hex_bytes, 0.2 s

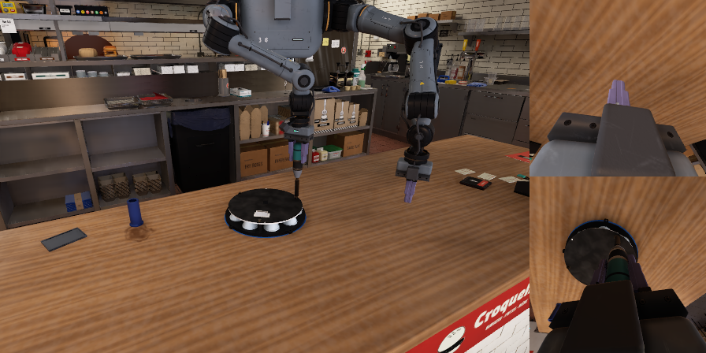R 120 384 1100, 0 100 0, 87 0 -50, 36. L 455 449 908, 0 100 0, -88 0 48, 0. Base. Camera 597, 0 38 92, 100 0 0

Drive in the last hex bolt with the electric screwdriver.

8117F47FE800800800FDA800800800800800800FFE800800800
